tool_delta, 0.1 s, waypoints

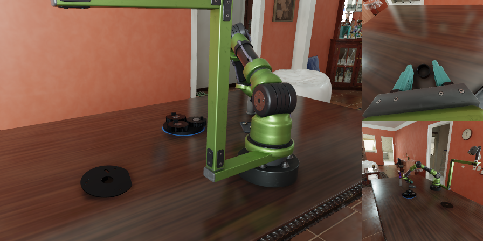R 422 388 1141, 72 59 -37, -46 0 -89, 50. Camera 1175, 0 33 94, 100 0 0

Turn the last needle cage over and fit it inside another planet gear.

R495500504500499500500
